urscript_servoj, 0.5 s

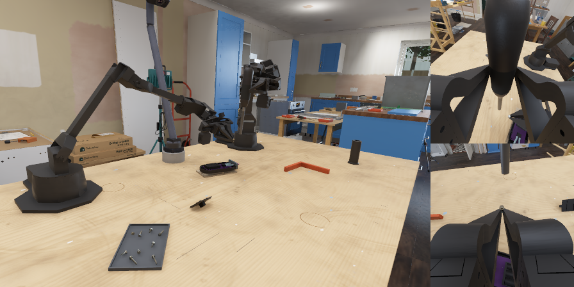R joints 83 36 72 -63 80 -75, 300 21 143, 87 -8 -48, -9 -100 0, 2. L joints 43 7 88 67 45 109, 360 9 324, 5 -94 -34, -99 -8 9, 32. Camera 836 -689 337, -64 74 -23, 75 66 4
servoj([1.4490, 0.6328, 1.2559, -1.0988, 1.3912, -1.3007]) # right
rq_move(248) # right
servoj([0.7495, 0.1258, 1.5284, 1.1615, 0.7938, 1.8971]) # left
rq_move(131) # left

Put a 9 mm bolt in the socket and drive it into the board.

servoj([1.3996, 0.6490, 1.2372, -1.1157, 1.3496, -1.3269]) # right
rq_move(255) # right
rq_move(150) # left
